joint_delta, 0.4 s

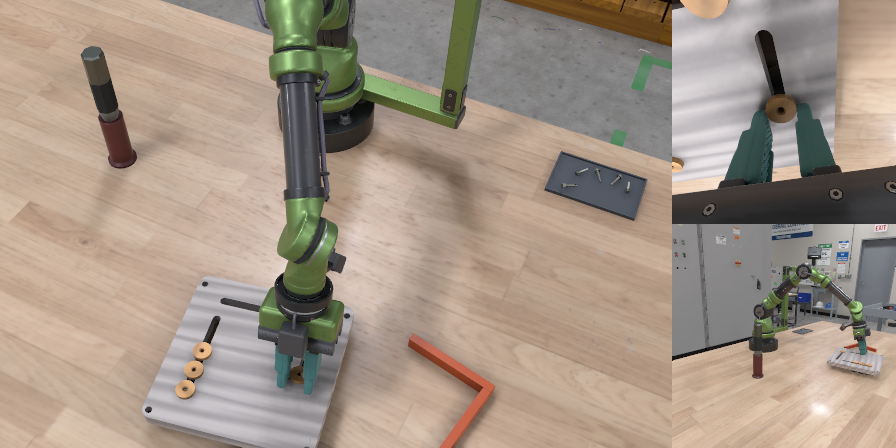R joints -16 41 12 88 -31 43 16, 502 211 56, 29 6 -96, -20 98 0, 24. Camera 917 466 957, -57 -28 -77, -44 90 1

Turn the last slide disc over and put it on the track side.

R500500500501500499501509
